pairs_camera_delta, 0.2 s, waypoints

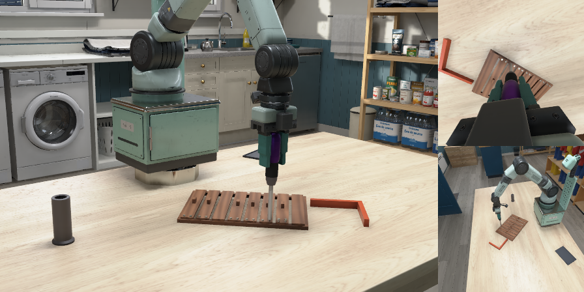R 122 32 1223, -2 97 24, -83 12 -54, 35. Camera 1243, 1 -97 -24

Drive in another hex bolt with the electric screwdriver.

position x=+0 y=+4 z=+1 rotation rx=+0.0 ry=+0.0 rz=+0.1 grip=-35
